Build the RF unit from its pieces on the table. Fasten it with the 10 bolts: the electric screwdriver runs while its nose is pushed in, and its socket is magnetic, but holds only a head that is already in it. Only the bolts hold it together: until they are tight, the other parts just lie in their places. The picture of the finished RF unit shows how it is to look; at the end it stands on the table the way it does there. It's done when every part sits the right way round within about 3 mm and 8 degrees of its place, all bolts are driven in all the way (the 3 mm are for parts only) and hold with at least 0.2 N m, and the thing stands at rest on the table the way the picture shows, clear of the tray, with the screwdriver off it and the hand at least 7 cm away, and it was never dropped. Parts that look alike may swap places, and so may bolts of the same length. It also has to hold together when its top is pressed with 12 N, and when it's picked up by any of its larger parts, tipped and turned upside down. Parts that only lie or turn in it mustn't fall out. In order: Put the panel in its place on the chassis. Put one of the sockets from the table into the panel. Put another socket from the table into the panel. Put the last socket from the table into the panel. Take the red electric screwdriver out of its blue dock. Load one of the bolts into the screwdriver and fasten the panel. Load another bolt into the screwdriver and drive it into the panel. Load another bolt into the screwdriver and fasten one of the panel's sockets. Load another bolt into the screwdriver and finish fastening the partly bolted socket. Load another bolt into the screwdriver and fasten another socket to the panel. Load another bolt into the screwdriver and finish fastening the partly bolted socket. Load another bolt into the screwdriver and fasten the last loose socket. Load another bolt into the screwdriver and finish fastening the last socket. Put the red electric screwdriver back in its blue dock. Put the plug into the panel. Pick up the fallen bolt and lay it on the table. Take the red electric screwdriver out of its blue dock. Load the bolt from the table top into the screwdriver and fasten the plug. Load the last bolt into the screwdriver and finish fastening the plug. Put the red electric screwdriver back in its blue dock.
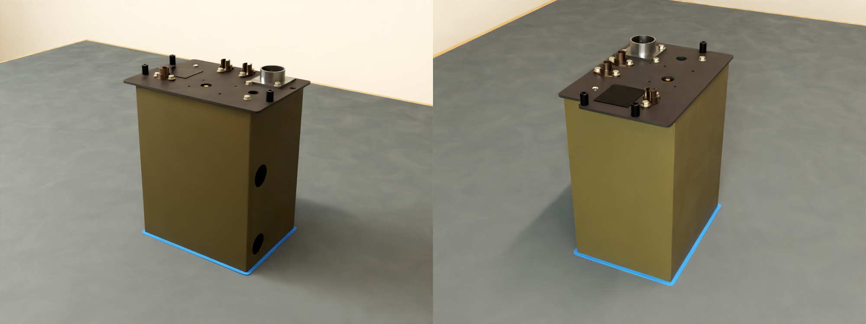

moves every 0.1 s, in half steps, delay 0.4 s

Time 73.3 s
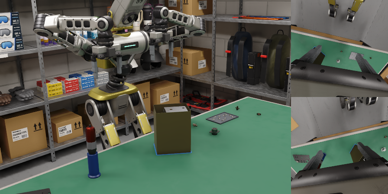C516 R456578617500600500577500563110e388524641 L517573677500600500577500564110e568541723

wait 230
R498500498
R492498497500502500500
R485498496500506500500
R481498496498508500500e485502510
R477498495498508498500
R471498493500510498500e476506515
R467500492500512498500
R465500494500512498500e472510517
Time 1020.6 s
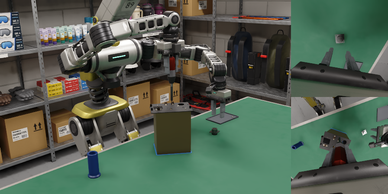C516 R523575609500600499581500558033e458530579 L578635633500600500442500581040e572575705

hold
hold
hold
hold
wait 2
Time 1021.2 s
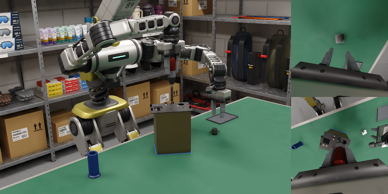C516 R523576608500600499581500558033e458530579 L578635633500600500442500581040e572575705

R500500500
R502496498
hold
R502498502
R500498504
R498498502
R496498500
R496498498
R498498498
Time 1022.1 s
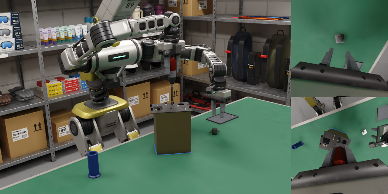C516 R523576608500600500581500558033e458530579 L578635633500600500442500581040e572575705

R500498498
R502500498
R504500498
R504500502
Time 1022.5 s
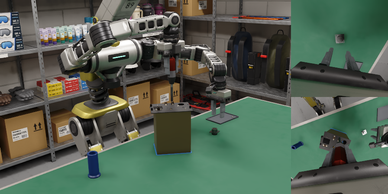C516 R523576608500600499581500558033e457530579 L578635633500600500442500581040e572575705

R504500504
R500498504
R496498504
R494498505
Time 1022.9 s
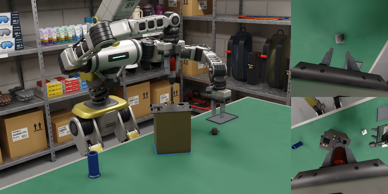C516 R523576608500600500581500558033e458530579 L578635633500600500442500581040e572575705

R494498501
hold
R500498500
hold
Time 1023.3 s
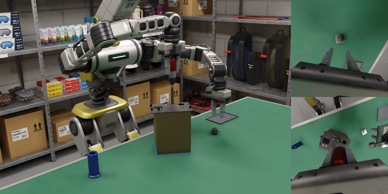C516 R523576609500600499581501558033e458530580 L578635633500600500442500581040e572575705

R500500500
R500502500
hold
hold
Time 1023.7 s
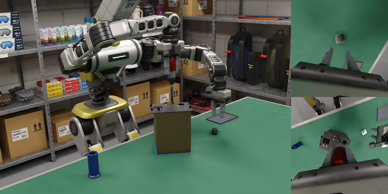C516 R523576609501600499581500558033e457530579 L578635633500600500442500581040e572575705

hold
hold
hold
hold
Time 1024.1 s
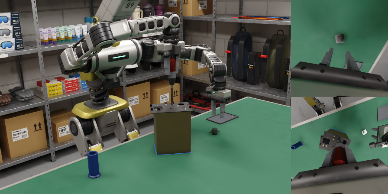C516 R523577608500600499581500558033e458530579 L578635633500600500442500581040e572575705

hold
hold
hold
hold
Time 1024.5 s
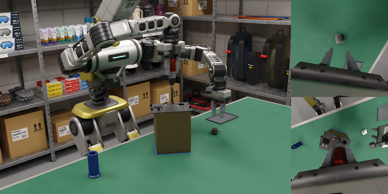C516 R523577608500600499581500558033e458530579 L578635633500600500442500581040e572575705

R500502500
hold
R500502500
R502502500
R502502502
hold
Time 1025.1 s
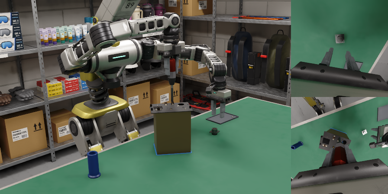C516 R523577608500600499581500558033e458530579 L578635633500600500442500581040e572575705

R498500504
R496500502502500500500
hold
R496500500
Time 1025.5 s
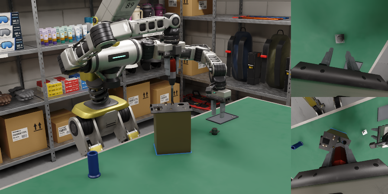C516 R523577608500600499581501558033e458531579 L578635633500600500442500581040e572575705

R496500498
hold
R500500498
hold
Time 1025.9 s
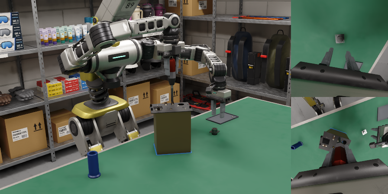C516 R523577608501600499581500558033e458530579 L578635633500600500442500581040e572575705

R502498500
hold
R500500502
hold
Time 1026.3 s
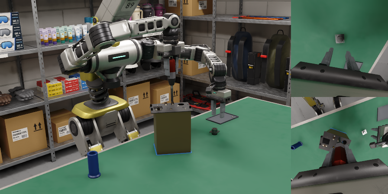C516 R523577608501600500581500558033e457531578 L578635633500600500442500581040e572575705

hold
R500502502
hold
hold
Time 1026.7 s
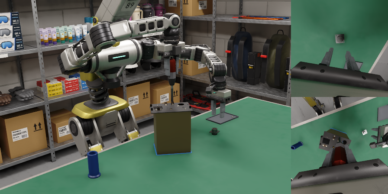C516 R523577608500600499581500558033e458531579 L578635633500600500442500581040e572575705

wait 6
R500504500
R500506500
R500508502
hold
R500506502
R498506502
hold
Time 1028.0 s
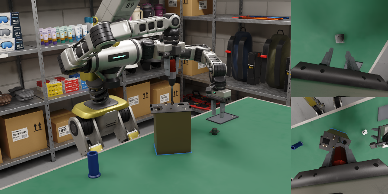C516 R523577608500600499581500558033e458531579 L578635633500600500442500581040e572575705

R498506502
R500508502
hold
hold
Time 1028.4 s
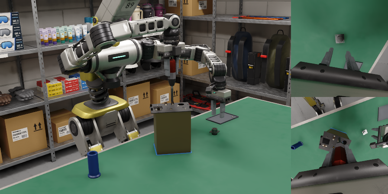C516 R523578608500600499581501558033e458531579 L578635633500600500442500581040e572575705

hold
hold
R500508502
hold
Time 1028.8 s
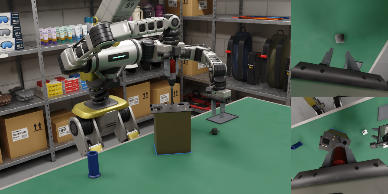C516 R523578608500600499581500558033e458531579 L578635633500600500442500581040e572575705

hold
R500508502
hold
R500508500
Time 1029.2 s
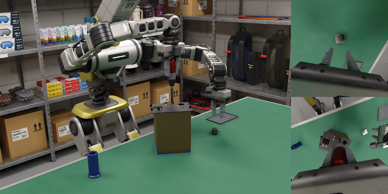C516 R523578608500600499581501558033e458531579 L578635633500600500442500581040e572575705

hold
R500510500
R500510502
hold
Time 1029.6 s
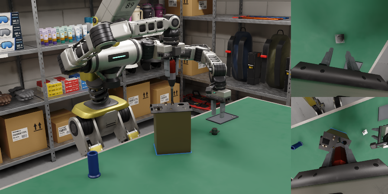C516 R523578608500600499581501558033e458531579 L578635633500600500442500581040e572575705

hold
hold
hold
hold
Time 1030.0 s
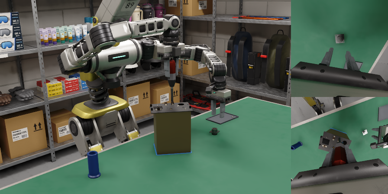C516 R523579608500600499581500558033e458531578 L578635633500600500442500581040e572575705

hold
R500510500
hold
hold
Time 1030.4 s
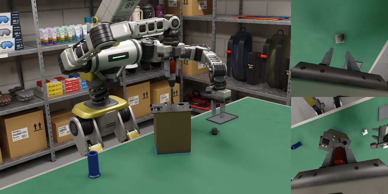C516 R523579608500600499581500558033e458531579 L578635633500600500442500581040e572575705

R500508502
hold
hold
hold
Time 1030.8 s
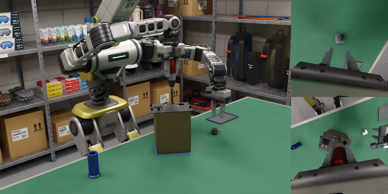C516 R523579608500600499581500558033e458531578 L578635633500600500442500581040e572575705

hold
hold
hold
R500508502502502502500
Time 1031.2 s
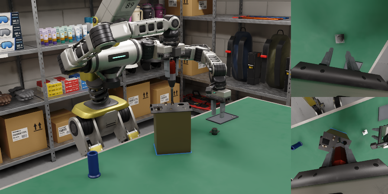C516 R523579608500600499581500558033e458531578 L578635633500600500442500581040e572575705

hold
hold
hold
hold
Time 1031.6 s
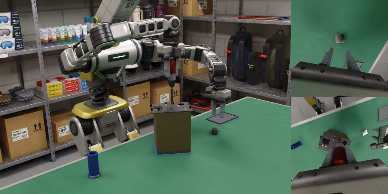C516 R523579608500600499581500559033e458531578 L578635633500600500442500581040e572575705

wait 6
R500506500
R500502500
R500498502
R500494502
R500490502
R498486502
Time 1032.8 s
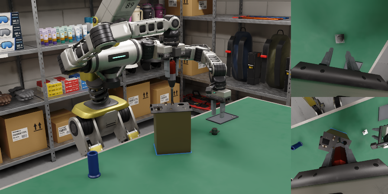C516 R523579608500600499582501558033e458531579 L578635633500600500442500581040e572575705

R498476502
R500468502
R502470500
R500476498
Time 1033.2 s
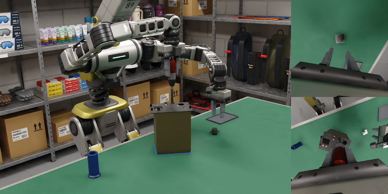C516 R523578608500600499582501558033e458531579 L578635633500600500442500581040e572575705

R498484498
hold
hold
hold
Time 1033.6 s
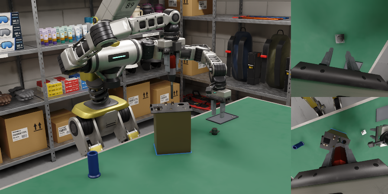C516 R523572609499600500582500558033e458529580 L578635633500600500442500581040e572575705

hold
hold
hold
hold
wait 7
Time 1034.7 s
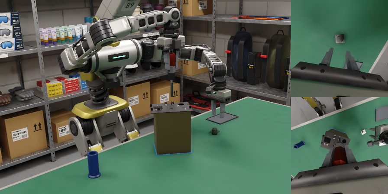C516 R523571608500600500582500558033e458529580 L578635633500600500442500581040e572575705

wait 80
R498498500
R491496495
R482494486
R469492473
R454492463e452492469
R440494449
R431496439
R426500438500500500500
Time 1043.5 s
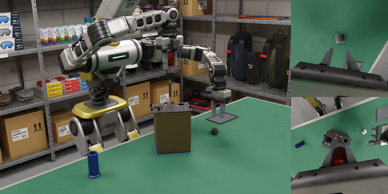C516 R520570606500600500582500558033e456528579 L578635633500600500442500581040e572575705

R423502438
R418504437e412514466
R416506433
R416512433
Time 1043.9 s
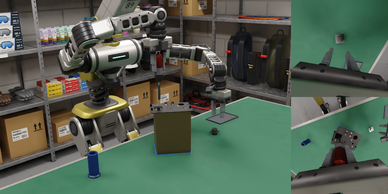C516 R509570597500600500582500558033e443528570 L578635633500600500442500581040e572575705

R418518433
R420524435e414530486
R422526436
R424528438
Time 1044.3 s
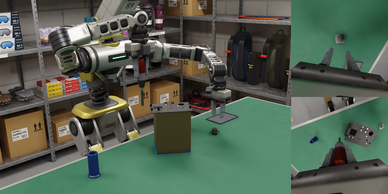C516 R489571581500600500581500558033e424532562 L578635633500600500442500581040e572575705

R424530438
R423534440
R423536442
R428538448e432532518
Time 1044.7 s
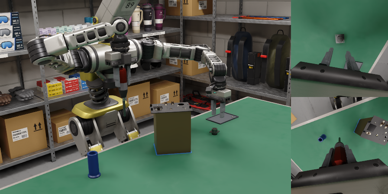C516 R474576569500600500581500558033e405539559 L578635633500600500442500581040e572575705

R434540453
R447540462 L500500500
R460536468
R475528477
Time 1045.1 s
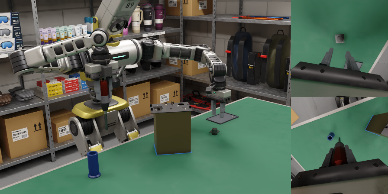C516 R455585554500600500581500558033e388549560 L578635633500600500442500581040e572575705

R486520485 L500500500
R495512494
R502506500
hold
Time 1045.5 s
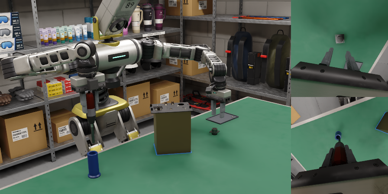C516 R445594546500600500581500558033e378555564 L578635633500600500442500581040e572575705

hold
R500498500
hold
hold
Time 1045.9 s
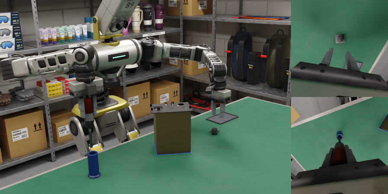C516 R444596545500600500581500558033e376556565 L578635633500600500442500581040e572575705

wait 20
R500504500
R500514500
R500528500
R500540498
R500554498
R500562498
R500564500
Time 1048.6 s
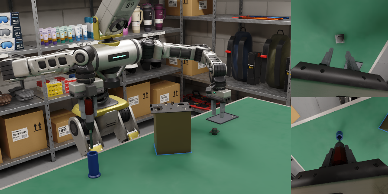C516 R444598545500600500581500558033e376556565 L578635633500600500442500581040e572575705

R500562500
R500550500
R500538502
R500524502e500498500
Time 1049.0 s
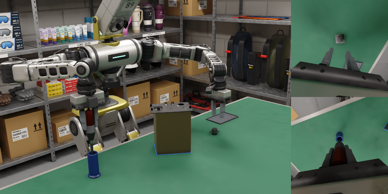C516 R444609544500600500581500558033e375559565 L578635633500600500442500581040e572575705

R500514500
R500506500
R500504500
hold
